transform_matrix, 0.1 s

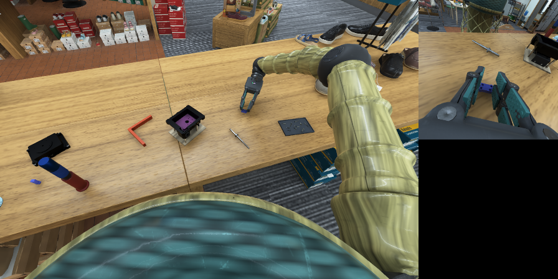R 795 -147 42, -81 32 -49, 37 93 0, 27. Base. Camera 124 4 662, 59 3 -81, 6 -100 0
matrix: -0.458 0.368 -0.809 0.795 0.183 0.930 0.319 -0.147 0.870 -0.002 -0.494 0.042; gripper: 0.027
base: 0.000 0.000 0.000

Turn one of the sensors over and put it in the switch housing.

matrix: -0.560 0.410 -0.720 0.791 0.252 0.912 0.323 -0.146 0.789 -0.001 -0.614 0.043; gripper: 0.016
